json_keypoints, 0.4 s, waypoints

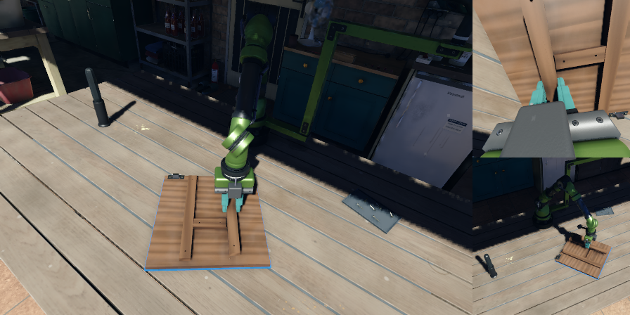R 387 186 48, -1 0 -100, 62 -78 0, 25. Camera 792 431 593, -67 -40 -62, -57 82 8
{"arm": {"points": [387.8, 186.6, 167.7, 373.1, 203.5, 47.7, 401.1, 168.5, 47.7]}}

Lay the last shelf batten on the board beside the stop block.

{"arm": {"points": [387.0, 186.2, 157.3, 380.2, 193.5, 37.3, 392.5, 177.8, 37.4]}}
